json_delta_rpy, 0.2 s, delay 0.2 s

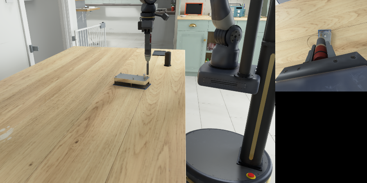R 368 347 199, 0 0 -100, -37 93 0, 31. Base. Camera -123 1369 429, 44 -82 -38, -88 -47 0

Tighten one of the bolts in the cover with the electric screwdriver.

{"arm": {"position": {"x": -0.4, "y": 0.4, "z": -1.4}, "grip": 0.00}}
